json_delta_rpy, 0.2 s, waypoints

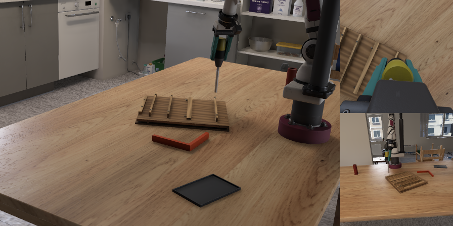R 363 -69 198, 21 -20 -96, -70 -71 0, 38. Camera -309 1556 567, 44 -84 -32, -87 -49 6

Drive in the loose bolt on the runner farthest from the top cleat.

{"arm": {"position": {"x": 0.1, "y": 2.2, "z": -4.4}, "grip": 0.35}}
